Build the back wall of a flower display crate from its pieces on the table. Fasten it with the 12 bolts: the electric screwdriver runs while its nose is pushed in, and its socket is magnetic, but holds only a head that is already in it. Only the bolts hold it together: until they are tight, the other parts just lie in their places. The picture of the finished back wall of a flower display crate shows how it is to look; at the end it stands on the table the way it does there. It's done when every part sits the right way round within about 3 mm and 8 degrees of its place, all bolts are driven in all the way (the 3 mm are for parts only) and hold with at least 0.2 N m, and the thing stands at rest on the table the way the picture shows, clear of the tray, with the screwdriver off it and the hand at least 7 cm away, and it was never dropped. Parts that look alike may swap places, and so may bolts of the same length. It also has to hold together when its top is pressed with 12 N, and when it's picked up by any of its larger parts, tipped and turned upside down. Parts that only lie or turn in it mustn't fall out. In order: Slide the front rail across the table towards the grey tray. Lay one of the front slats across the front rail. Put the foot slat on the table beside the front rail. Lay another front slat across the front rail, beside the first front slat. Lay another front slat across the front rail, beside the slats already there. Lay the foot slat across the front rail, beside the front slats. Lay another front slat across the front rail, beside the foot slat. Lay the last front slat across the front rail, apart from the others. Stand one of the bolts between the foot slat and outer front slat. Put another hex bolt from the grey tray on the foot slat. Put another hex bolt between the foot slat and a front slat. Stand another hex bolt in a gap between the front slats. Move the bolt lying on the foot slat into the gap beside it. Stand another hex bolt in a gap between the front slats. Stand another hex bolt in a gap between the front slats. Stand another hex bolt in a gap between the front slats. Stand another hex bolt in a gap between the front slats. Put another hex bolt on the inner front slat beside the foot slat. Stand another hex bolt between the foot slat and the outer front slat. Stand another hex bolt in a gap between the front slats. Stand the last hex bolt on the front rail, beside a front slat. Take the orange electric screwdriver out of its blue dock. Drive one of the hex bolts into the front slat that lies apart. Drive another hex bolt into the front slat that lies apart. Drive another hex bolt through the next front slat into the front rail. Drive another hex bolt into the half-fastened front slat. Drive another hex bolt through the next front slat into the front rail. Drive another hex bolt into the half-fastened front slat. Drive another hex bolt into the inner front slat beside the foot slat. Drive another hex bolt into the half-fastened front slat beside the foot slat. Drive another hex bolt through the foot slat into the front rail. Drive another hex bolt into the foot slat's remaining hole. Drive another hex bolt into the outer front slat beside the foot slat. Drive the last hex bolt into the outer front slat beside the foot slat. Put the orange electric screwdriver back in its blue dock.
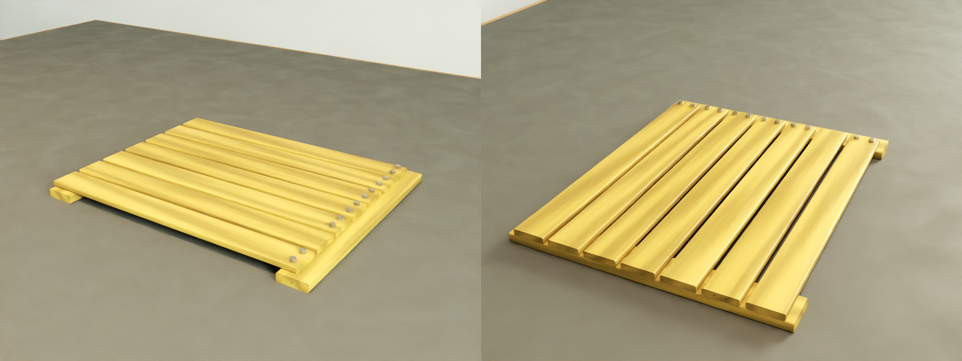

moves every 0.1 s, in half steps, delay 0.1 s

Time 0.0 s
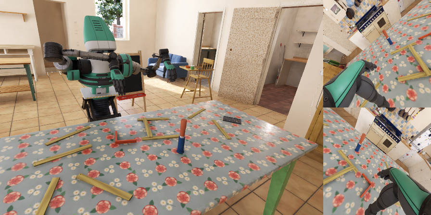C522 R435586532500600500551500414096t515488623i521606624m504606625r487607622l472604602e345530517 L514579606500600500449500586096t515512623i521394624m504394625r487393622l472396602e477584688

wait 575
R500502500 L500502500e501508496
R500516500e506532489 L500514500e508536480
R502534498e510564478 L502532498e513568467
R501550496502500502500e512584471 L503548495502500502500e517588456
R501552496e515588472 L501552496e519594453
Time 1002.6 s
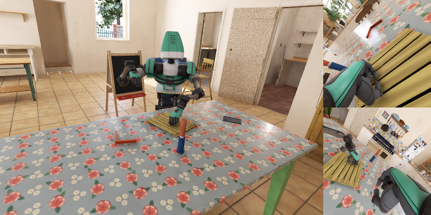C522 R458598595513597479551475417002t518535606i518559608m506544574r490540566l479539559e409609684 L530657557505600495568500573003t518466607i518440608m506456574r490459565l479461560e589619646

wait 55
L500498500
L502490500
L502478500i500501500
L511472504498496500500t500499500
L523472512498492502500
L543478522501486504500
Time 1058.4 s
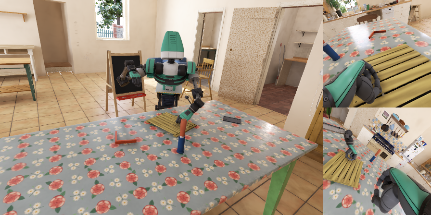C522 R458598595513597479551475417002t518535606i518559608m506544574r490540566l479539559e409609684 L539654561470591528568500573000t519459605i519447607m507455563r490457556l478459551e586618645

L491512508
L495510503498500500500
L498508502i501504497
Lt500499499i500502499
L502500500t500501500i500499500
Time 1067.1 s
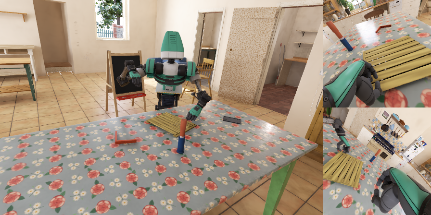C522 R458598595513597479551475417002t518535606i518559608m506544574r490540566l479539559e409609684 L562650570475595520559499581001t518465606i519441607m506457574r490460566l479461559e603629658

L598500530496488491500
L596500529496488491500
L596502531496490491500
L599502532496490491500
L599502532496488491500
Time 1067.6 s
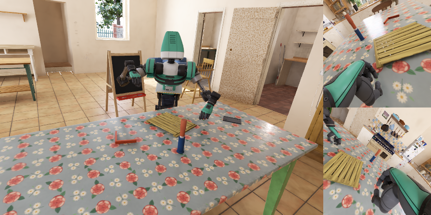C522 R458598595513597479551475417002t518535606i518559608m506544574r490540566l479539559e409609684 L589651579482598512550498587001t518465606i519441608m507457574r490460566l479461560e618631671

L599502532496488491500
L601500532496488489500
L601498532496488489500
L601502534496488491500
L599502532494490491500
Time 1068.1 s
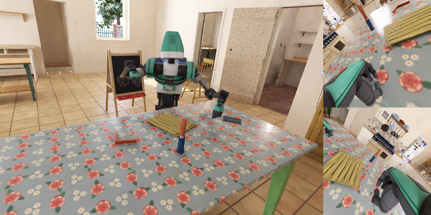C522 R458598595513597479551475417002t518535606i518559608m506544574r490540566l479539559e409609684 L616651587490599506539498592002t518465606i519441608m507457574r490460566l479461560e629630684

L596502531494490489500e518496539
L592502530496488489500
L581502528496490491500
L564502523499492494500
L542502516499494496500
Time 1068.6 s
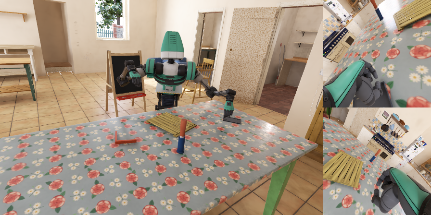C522 R458598595513597479551475417002t518535606i518559608m506544574r490540566l479539559e409609684 L641652595498600500530501595002t518465606i519441608m507457574r490460566l479461560e634628695

L524500509
hold
hold
L500500500
hold
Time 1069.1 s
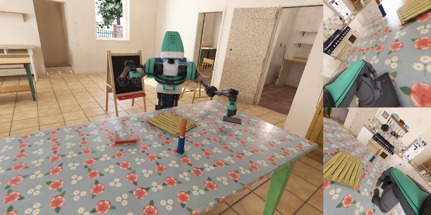C522 R458598595513597479551475417002t518535606i518559608m506544574r490540566l479539559e409609684 L648652597500600500528500596002t518465606i519441608m507457574r490460566l479461560e635628697

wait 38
L496506501
L492512502
L488522502500500498500
L487528505
L489526504
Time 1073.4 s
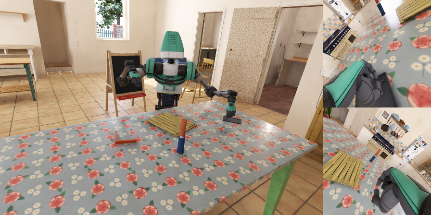C522 R458598595513597479551475417002t518535606i518559608m506544574r490540566l479539559e409609684 L646656598501600499528500596002t518465606i519441608m507457574r490460566l479461560e634629698

L494522501
L498516502
L501510506
L504504509
L504502511
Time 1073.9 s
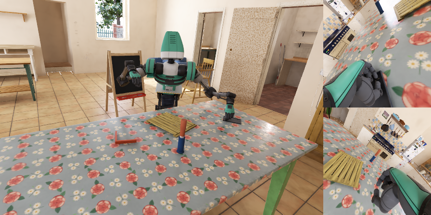C522 R458598595513597479551475417002t518535606i518559608m506544574r490540566l479539559e409609684 L645660599501600499528500596001t518465606i519441608m507457574r490460566l479461560e633631700

L504502511
L504504507
L501502504i499501500
hold
hold
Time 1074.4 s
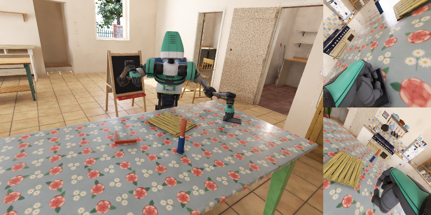C522 R458598595513597479551475417002t518535606i518559608m506544574r490540566l479539559e409609684 L646661601501600499528500596002t518466606i518441607m507457574r490460566l479461560e633631701

Li500500501
hold
hold
hold
hold
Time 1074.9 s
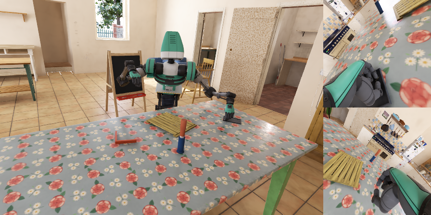C522 R458598595513597479551475417002t518535606i518559608m506544574r490540566l479539559e409609684 L646660601501600499528500596001t518466606i518441608m507457574r490460566l479461560e633631701

hold
Li499500500
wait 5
Li499499500
hold
hold
Li499499501
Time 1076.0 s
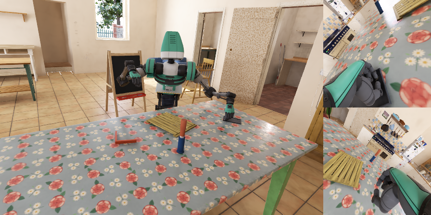C522 R458598595513597479551475417002t518535606i518559608m506544574r490540566l479539559e409609684 L646661601501600499528500596002t518466606i518441608m507457574r490460566l479461560e633631701

hold
hold
hold
L500498500
L502494500
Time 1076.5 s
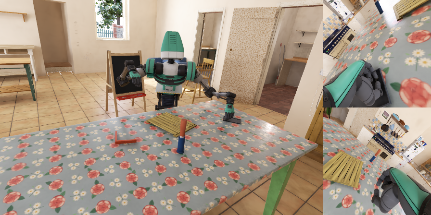C522 R458598595513597479551475417002t518535606i518559608m506544574r490540566l479539559e409609684 L646660601501600499528500596002t518466606i518441608m507457574r490460566l479461560e633631701

L510490500500504500500
L520486500500510500500i500501499
L535484499500518500500
L547482498500524500500
L558482496500528500500
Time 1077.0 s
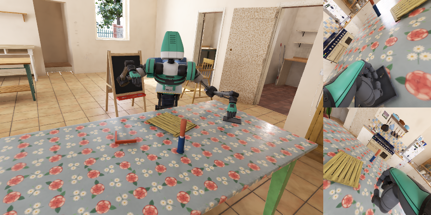C522 R458598595513597479550475417002t518535606i518559608m506544574r490540566l479539559e409609684 L651657601501600499537500593002t518466606i518441608m507457574r490460566l479461560e635629699

L566484494500532500500
L568484494500534500500
L566484494500534500500
L558488494500528500500
L548490496500522498500
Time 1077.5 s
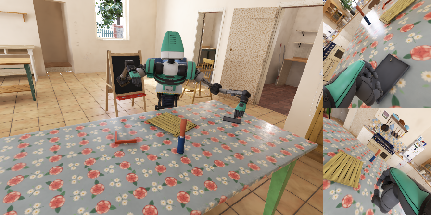C522 R458598595513597479550475417002t518535606i518559608m506544574r490540566l479539559e409609684 L668653599500600500563500578002t518466606i518441608m507457574r490460566l479461560e640616686

L535494499500516498500
L522494499500510498500
L510498500500506500500
hold
L500500500
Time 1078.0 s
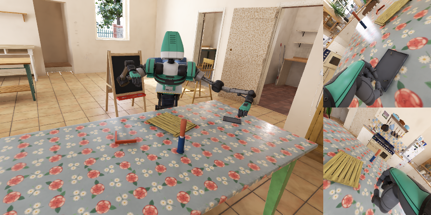C522 R458598595513597479551475417002t518535606i518559608m506544574r490540566l479539559e409609684 L675652599500600499571501570002t518466606i518441608m507457574r490460566l479461560e640607675

hold
hold
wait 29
L498502502500498500500
L497508507502496500500
L494518511502494500500
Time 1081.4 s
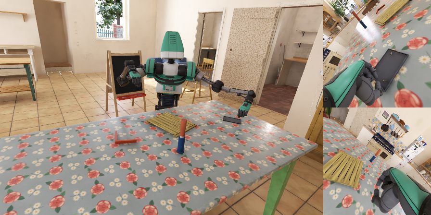C522 R458598595513597479551475417002t518535606i518559608m506544574r490540566l479539559e409609684 L675653599500600499570500571002t518466606i518441608m507457574r490460566l479461560e640607676

L491524514500494500500
L490526510500494500500
L493524506
L496518501500498500500
L500510498
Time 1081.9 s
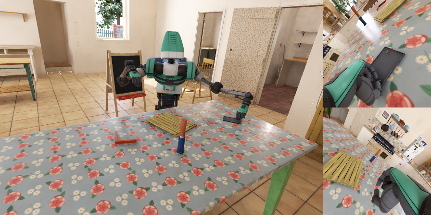C522 R458598595513597479551475417002t518535606i518559608m506544574r490540566l479539559e409609684 L673659601501600500567499574002t518466606i518441608m507457574r490460566l479461560e641613681

L497506496
L494502493
L492502491
L492502491
L492502493
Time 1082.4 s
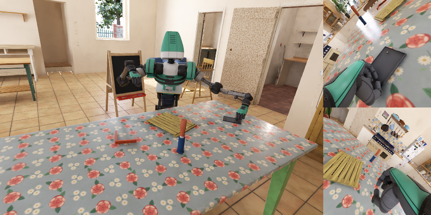C522 R458598595513597479551475417002t518535606i518559608m506544574r490540566l479539559e409609684 L672660600501600500567500574002t518465606i518441608m507457574r490460566l479461560e640613680

L495502495
hold
hold
Li500499501
hold
hold
hold
hold
hold
hold
Li499499501
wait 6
L500498500
L498494500500498500500
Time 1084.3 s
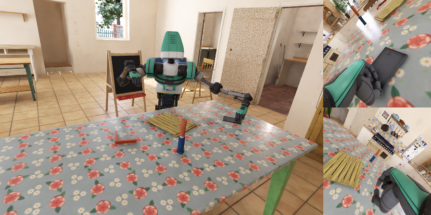C522 R458598595513597479551475417002t518535606i518559608m506544574r490540566l479539559e409609684 L671661599501600500567500574001t518465606i518441608m507457574r490460566l479461560e639614680

L496490499500494500500
L490486500500488500500
L484484501500482500500i500500499
L478486503500476500500
L474490503500470500500
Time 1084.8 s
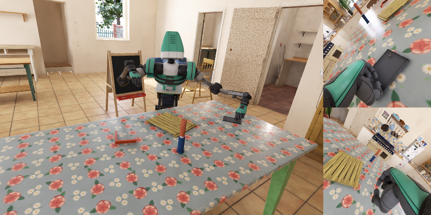C522 R458598595513597479551475417002t518535606i518559608m506544574r490540566l479539559e409609684 L669658599501600500560499580002t518465606i518440608m507457574r490460566l479461560e640616684

L472492504500466500500
L470492504500464500500
L468492505500464500500
L468492505500466500500
L470492502500466502500
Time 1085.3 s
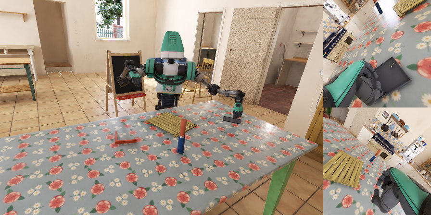C522 R458598595513597479551475417002t518535606i518559608m506544574r490540566l479539559e409609684 L661656600501600501533499594002t518466606i518440608m507457574r490460566l479461560e639623696

L470492502498464502500
L470492504498464500500
L472492504500466500500
L472492502502468500500
L476494501500472500500
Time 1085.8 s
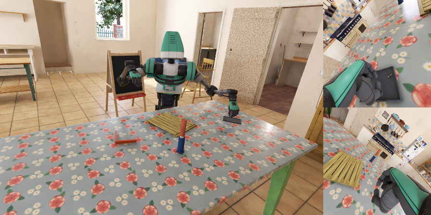C522 R458598595513597479551475417002t518535606i518559608m506544574r490540566l479539559e409609684 L654654600501600500504500600002t518466606i518440608m507457574r490460566l479461560e636628703

L480496502500478500500
L486496503500486500500
L492496502500492500500
hold
hold
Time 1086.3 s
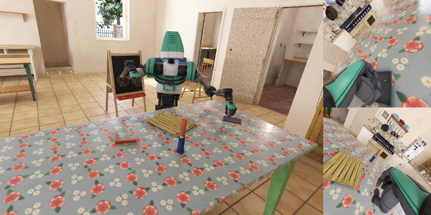C522 R458598595513597479551475417002t518535606i518559608m506544574r490540566l479539559e409609684 L649652601501600500484500599002t518466606i518440608m507457574r490460566l479461560e634630704

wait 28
L498500500
L494508499500504500500
L489516498500510500500
L485524499500514500500
L483528497500514500500
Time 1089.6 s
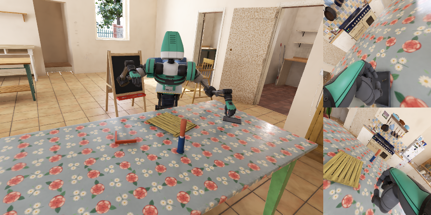C522 R458598595513597479551475417002t518535606i518559608m506544574r490540566l479539559e409609684 L647654601500600500486500599002t518466606i518440608m507457574r490460566l479461560e634630704

L487526499
L494520501500504500500
L500514502
L502510500
L500506500
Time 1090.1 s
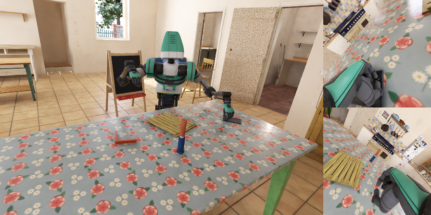C522 R458598595513597479551475417002t518535606i518559608m506544574r490540566l479539559e409609684 L645660600501600500493500600002t518466606i518440608m507457574r490460566l479461560e633631705

hold
Li500500501
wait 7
Lt500498500i500501500
Lt500498499i500502499l500500499
L500500500t500496498i501504498m500500497r500500497l500500497
Lt500495498i501505498l501500497
Lt500496498i501504498m500500497r500500497l501499497
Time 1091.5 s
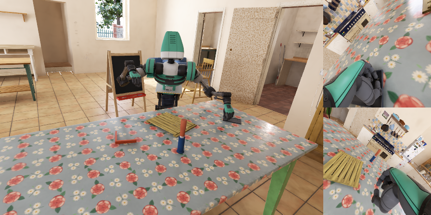C522 R458598595513597479550475417002t518535606i518559608m506544574r490540566l479539559e409609684 L645661600500600500493500600000t518463605i519443607m507457573r490460565l478461559e633632705

Lt500497499i500503499m500500497r500500497l501499498
L500500500t500498499i500503499m500500497l501499498
Lt500497499m500500497r500500497l500500498
Lm500500497l500500498
L500502500t500498500i500503500m500500497r500499497l500500498
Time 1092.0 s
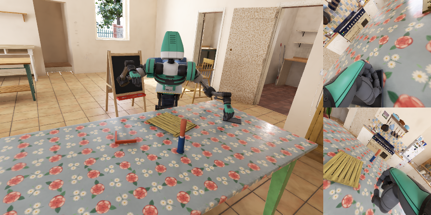C522 R458598595513597479551475417002t518535606i518559608m506544574r490540566l479539559e409609684 L645661600501600500493500600000t518460604i519446606m507457568r490460561l479460554e633632705

Lt500499500i500502500m500500497l500499498
Li500501500m500499498
L500504502i500501499m500499500r500499500l500499500
Lt500496498i500503498m500499500r500499500
L500502502r500499499l500500499
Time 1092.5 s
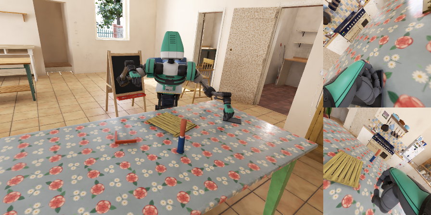C522 R458598595513597479550475417002t518535606i518559608m506544574r490540566l479539559e409609684 L645661600501600500493500600000t518460605i519447606m507456564r490459558l478459552e633632705

Li501504498m500499499
Lr500499498l500500499
Lm500500499
Lm500500499
hold
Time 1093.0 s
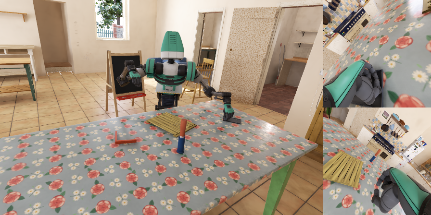C522 R458598595513597479551475417002t518535606i518559608m506544574r490540566l479539559e409609684 L645661600501600500493500600000t518460605i519446606m507455564r490457556l478459551e633632705

hold
Le504494501
hold
hold
hold
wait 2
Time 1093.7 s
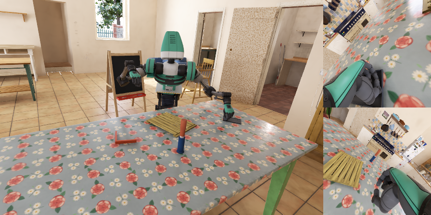C522 R458598595513597479551475417002t518535606i518559608m506544574r490540566l479539559e409609684 L645661600500600500493500600000t518460605i519446606m507455563r490457556l478459551e633631706

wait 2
L500500500
L500498500
L500490500
L498482498
L493474497
L489470496i500505498
L480466494
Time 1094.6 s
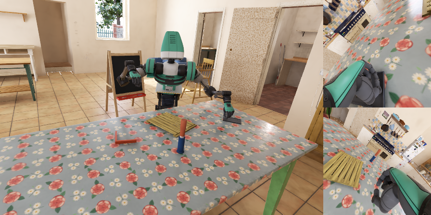C522 R458598595513597479551475417002t518535606i518559608m506544574r490540566l479539559e409609684 L644658600501600500493500600000t518460605i519447606m507455563r490457556l478459551e634630705

L470466492
L459474490500502500500t501495498
L451482490500504500500
L446488487500508500500
L446492487500512500500i501505497
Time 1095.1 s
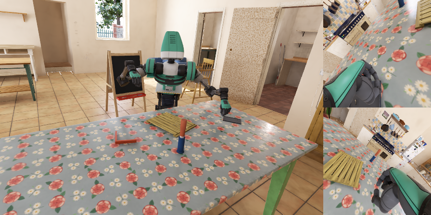C522 R458598595513597479551475417002t518535606i518559608m506544574r490540566l479539559e409609684 L634650598501600500495500600000t518460605i519447607m507455563r490457556l478459551e635629702

L444496487500514500500
L440500486500516500500
L439500484500516500500
L439500484498516500500
L440502486498516500500
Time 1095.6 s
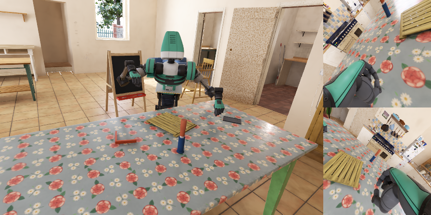C522 R458598595513597479551475417002t518535606i518559608m506544574r490540566l479539559e409609684 L620650594502600500508500600000t518460605i519447607m507455563r490457556l478459551e634629696

L440502488500518498500
L440500486500518498500
L439500484498516500500
L439500484498516500500
L440502486500516500500
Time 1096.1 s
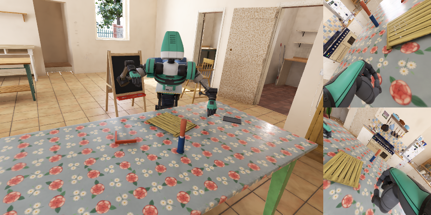C522 R458598595513597479551475417002t518535606i518559608m506544574r490540566l479539559e409609684 L602650589503600499524500597000t518460605i519447607m507455563r490457556l478459551e631630690

L439502484500516500500
L439502482498516500500
L439502482498516498500
L439502484500516498500
L440500486500518500500
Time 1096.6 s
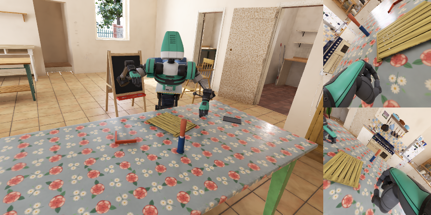C522 R458598595513597479551475417002t518535606i518559608m506544574r490540566l479539559e409609684 L587651585504600498537500593000t518460605i519447607m507455563r490457556l478459551e625631681

L440500486498518500500
L439500484498516500500
L439500480500516498500
L439500480500516498500
L441500482498516500500t500496498
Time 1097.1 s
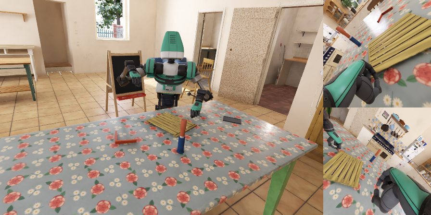C522 R458598595513597479551475417002t518535606i518559608m506544574r490540566l479539559e409609684 L569651580505600498553499585000t518460605i519447607m507455563r490457556l478459551e618632672

L442500486498516500500
L442500486498516498500
L446500485498516498500
L452500488500514500500
L465500491500510500500
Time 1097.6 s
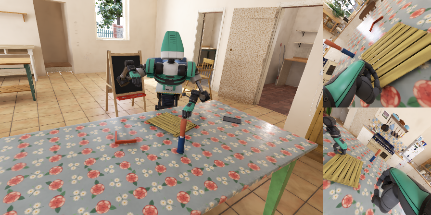C522 R458598595513597479551475417002t518535606i518559608m506544574r490540566l479539559e409609684 L555652576505600496564500577000t518460605i519447607m507455563r490457556l478459551e609631664

L479500496
L490500500498502500500
L496500501
hold
hold
L500498500i501505496
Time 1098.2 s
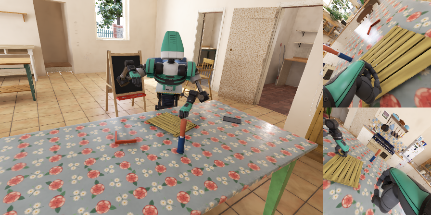C522 R458598595513597479551475417002t518535606i518559608m506544574r490540566l479539559e409609684 L550652575505600495568500574000t518460605i519447607m507455563r490457556l478459551e606631661

hold
hold
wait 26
L500500502
L498504502
L497508505t500496499
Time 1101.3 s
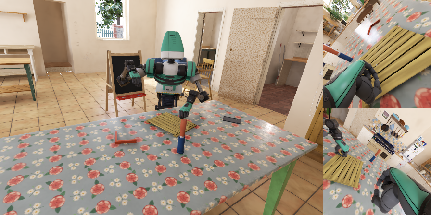C522 R458598595513597479551475417002t518535606i518559608m506544574r490540566l479539559e409609684 L550652575505600495568500574000t518460605i519447607m507455563r490457556l478459551e606631661

L493514508
L493518508
L493518506500502500500
L496516503
L498512502
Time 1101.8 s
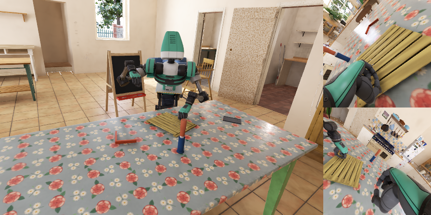C522 R458598595513597479551475417002t518535606i518559608m506544574r490540566l479539559e409609684 L548656576505600495568500573000t518460606i519447607m507455563r490457556l478459551e606633663

L498506502t500498499i501504498
Lt500499500i500501500
L500500500t500501500i500499500
Lt500502500i500498500
Lt500503500i500497500
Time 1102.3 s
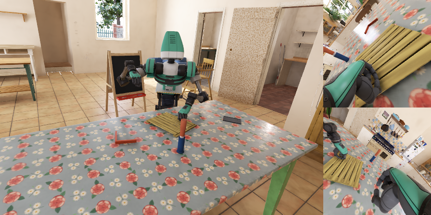C522 R458598595513597479551475417002t518535606i518559608m506544574r490540566l479539559e409609684 L548657576505600495568500573000t518460606i519446607m507455563r490457556l478459551e606633663

Lt500502500
Lm500501502r500501502l501501502
Li499499500
Lt500503500i499496500
Li499496500
